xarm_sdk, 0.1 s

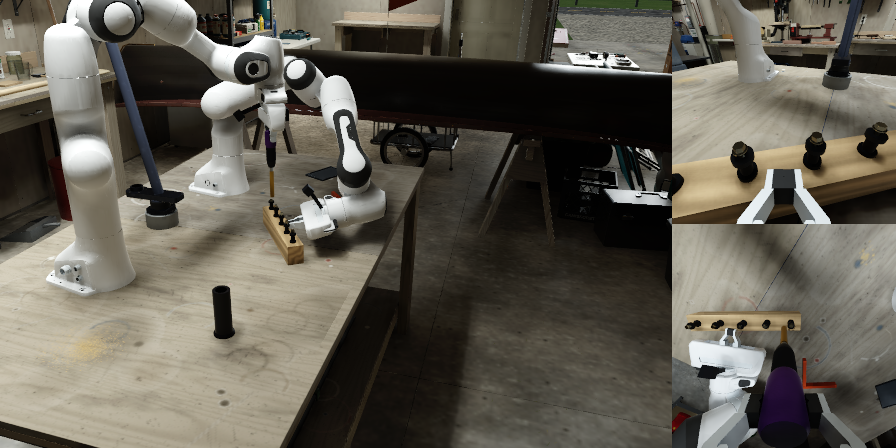R 345 91 1058, 0 -1 -100, -58 81 -1, 34. L 450 -15 829, -89 -42 -19, -43 90 0, 0. Camera 1007 -1458 1511, -26 88 -40, 96 29 2
right.set_servo_cartesian([345.4, 91.0, 1057.9, -179.3, -0.3, -144.6])
right.set_gripper_position(362)
left.set_servo_cartesian([449.7, -14.6, 829.0, -179.2, -79.0, -155.5])
left.set_gripper_position(0)

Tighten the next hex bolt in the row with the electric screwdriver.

right.set_servo_cartesian([362.1, 66.6, 1059.3, -179.3, -0.5, -144.7])
right.set_gripper_position(261)
left.set_servo_cartesian([449.7, -14.2, 827.0, -179.5, -78.9, -155.1])
